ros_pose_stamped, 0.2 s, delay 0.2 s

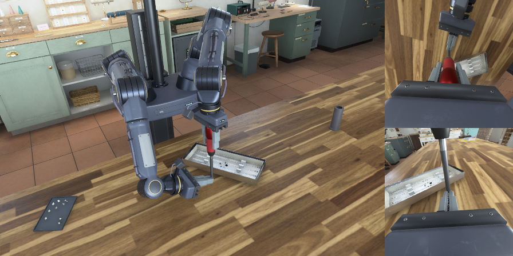R 584 -73 59, -1 95 -32, 100 1 0, 2. L 584 -61 216, 0 2 -100, -99 -17 0, 35. Base. Camera 1233 -435 742, -76 37 -53, 46 89 -6
right_pose: {position: {x: 0.5842, y: -0.0734, z: 0.0585}, orientation: {x: -0.570, y: -0.577, z: -0.411, w: 0.416}}
right_gripper: {position: 0.0016}
left_pose: {position: {x: 0.5839, y: -0.0610, z: 0.2162}, orientation: {x: -0.764, y: 0.645, z: 0.007, w: 0.007}}
left_gripper: {position: 0.0350}
base: {forward: 0.0000, left: 0.0000, turn_left: 0.000}

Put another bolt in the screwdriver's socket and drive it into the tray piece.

right_pose: {position: {x: 0.5841, y: -0.0733, z: 0.0587}, orientation: {x: -0.570, y: -0.577, z: -0.411, w: 0.416}}
right_gripper: {position: 0.0000}
left_pose: {position: {x: 0.5845, y: -0.0598, z: 0.2172}, orientation: {x: -0.805, y: 0.593, z: 0.005, w: 0.005}}
left_gripper: {position: 0.0250}
base: {forward: 0.0000, left: -0.0002, turn_left: 0.000}
